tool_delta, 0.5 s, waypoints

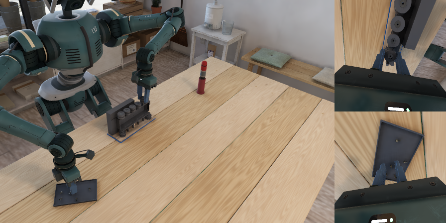R -310 822 626, 0 100 0, 65 0 -76, 24. L -81 709 1050, -5 100 -6, -78 0 62, 29. Base. Camera 850, 3 60 80, 100 -4 0

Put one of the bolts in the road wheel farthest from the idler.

L498500505500500500491 B500500500
